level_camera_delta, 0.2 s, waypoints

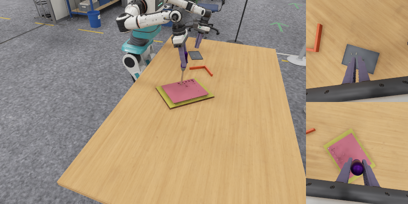R 179 541 984, 25 97 -8, -34 1 -94, 32. L 365 699 1546, -18 96 -20, -48 9 87, 8. Base. Camera 783, 0 64 76, 100 0 0

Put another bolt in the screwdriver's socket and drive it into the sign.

R491502482500500500468 L498502505501517494501 B500500500
